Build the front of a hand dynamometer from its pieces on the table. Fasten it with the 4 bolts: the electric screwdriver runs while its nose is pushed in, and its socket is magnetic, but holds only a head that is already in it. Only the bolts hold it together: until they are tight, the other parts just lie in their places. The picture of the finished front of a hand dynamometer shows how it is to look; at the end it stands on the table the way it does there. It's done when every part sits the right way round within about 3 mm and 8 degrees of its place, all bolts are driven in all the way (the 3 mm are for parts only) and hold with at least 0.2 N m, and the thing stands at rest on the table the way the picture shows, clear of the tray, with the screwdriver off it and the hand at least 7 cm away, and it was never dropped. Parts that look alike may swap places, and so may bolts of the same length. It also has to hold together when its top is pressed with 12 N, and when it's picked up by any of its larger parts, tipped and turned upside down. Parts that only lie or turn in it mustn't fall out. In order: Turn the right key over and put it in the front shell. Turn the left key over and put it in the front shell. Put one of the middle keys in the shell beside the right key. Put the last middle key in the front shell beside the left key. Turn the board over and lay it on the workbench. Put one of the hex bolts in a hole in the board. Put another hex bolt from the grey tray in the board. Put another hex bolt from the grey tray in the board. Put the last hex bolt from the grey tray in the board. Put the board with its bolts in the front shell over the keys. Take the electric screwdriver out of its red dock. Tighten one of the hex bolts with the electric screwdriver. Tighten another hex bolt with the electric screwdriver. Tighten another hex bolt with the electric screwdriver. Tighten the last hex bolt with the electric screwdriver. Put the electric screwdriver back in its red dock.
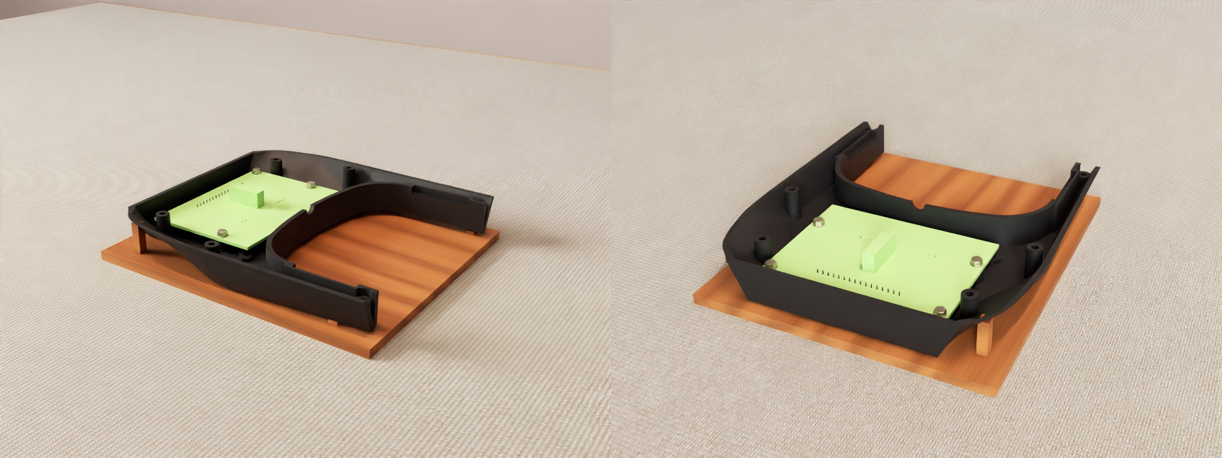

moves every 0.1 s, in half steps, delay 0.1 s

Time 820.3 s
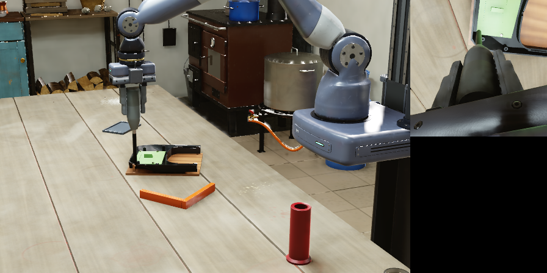C518 R455618650500600502594499535037e528518657

R498502479518500496500
R499502474521500495500
R497502473521500495500
R497504473521500495500
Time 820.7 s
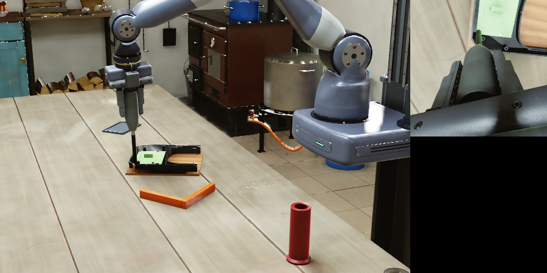C518 R454618645502599516594492535037e526522650

R497504473522500497500
R500506473522500497500
R499506474521500495500
R498506479516500495500
